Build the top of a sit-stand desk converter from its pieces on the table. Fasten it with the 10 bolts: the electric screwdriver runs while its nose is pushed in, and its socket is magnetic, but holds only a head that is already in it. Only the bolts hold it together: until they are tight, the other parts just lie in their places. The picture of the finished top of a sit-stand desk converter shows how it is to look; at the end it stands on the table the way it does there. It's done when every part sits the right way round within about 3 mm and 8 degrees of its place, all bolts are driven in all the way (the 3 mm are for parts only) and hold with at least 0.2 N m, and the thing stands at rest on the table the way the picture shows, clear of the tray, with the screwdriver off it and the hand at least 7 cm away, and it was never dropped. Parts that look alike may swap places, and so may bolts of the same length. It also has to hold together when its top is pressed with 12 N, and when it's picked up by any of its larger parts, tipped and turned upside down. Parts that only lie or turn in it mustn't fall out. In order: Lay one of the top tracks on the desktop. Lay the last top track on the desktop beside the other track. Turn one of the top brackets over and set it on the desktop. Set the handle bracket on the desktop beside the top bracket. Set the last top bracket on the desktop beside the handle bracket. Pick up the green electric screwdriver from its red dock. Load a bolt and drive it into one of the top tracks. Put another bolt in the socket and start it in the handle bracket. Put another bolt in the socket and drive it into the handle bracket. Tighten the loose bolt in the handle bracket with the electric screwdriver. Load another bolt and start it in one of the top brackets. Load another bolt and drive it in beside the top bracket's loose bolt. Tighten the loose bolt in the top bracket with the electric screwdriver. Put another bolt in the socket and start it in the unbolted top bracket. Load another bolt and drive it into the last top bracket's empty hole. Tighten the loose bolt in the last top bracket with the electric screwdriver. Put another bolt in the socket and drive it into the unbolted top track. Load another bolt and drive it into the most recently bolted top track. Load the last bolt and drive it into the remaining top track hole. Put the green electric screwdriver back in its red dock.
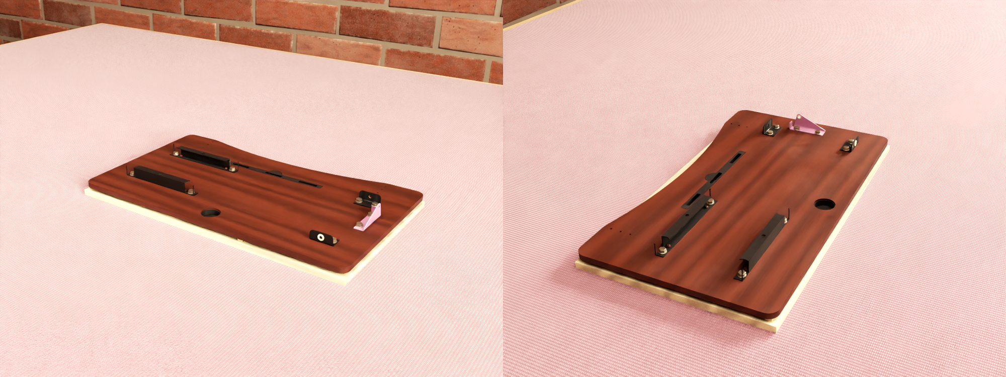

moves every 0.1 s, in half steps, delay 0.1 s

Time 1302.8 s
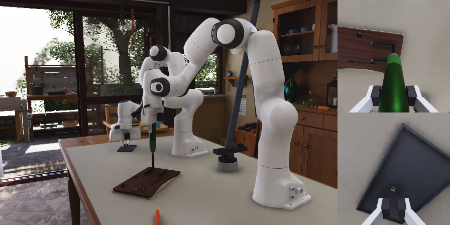C508 R427617708499600500591501542009e490474721 L479570595498600501532500595033e563465530

L502510499
hold
hold
hold
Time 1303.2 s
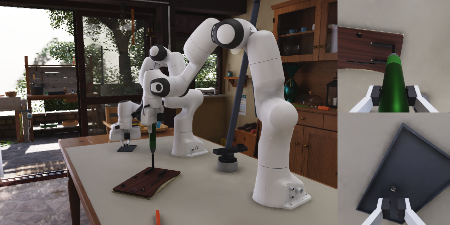C508 R427617708499600500591501542009e490474721 L479570595498600501532500595033e563465530

hold
L502510499
hold
hold
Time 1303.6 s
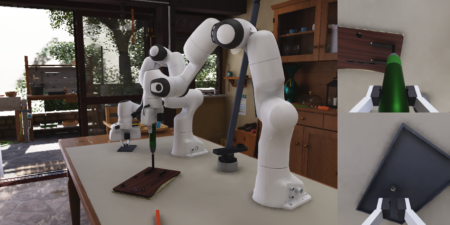C508 R427617708499600500591501542009e490474721 L479570595498600501532500595033e563465530

hold
hold
L500510500
hold
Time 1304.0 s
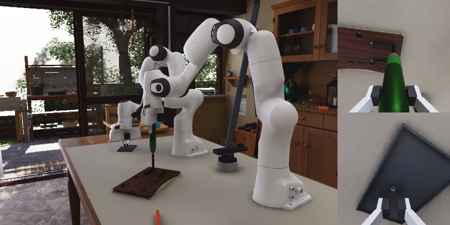C508 R427617708499600500591501542009e490474721 L479571595498600501532500595033e563465530

hold
hold
L502510499
L502508499
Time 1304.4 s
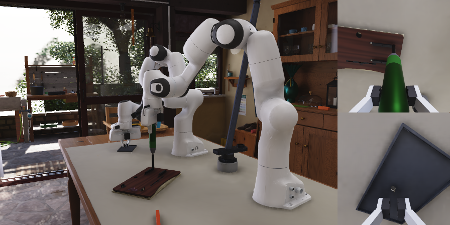C508 R427617708499600500591501542009e490474721 L479571595498600501531500595033e562465530

L502502499
L502498499
L500496500
L500498500
